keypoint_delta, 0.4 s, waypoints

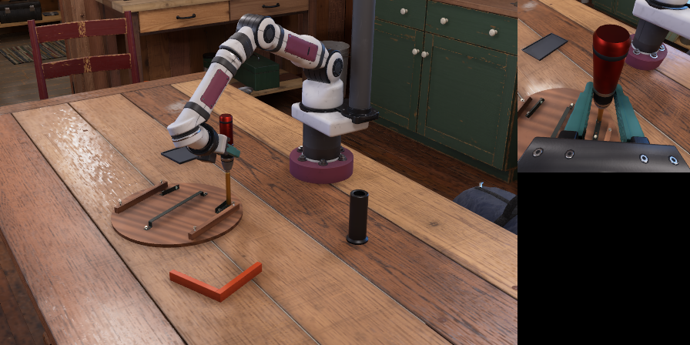R -83 604 1444, 29 52 80, 94 1 -35, 30. Camera 1509, -1 41 91, 100 2 0

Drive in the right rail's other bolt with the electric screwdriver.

R500501500529501489472501511
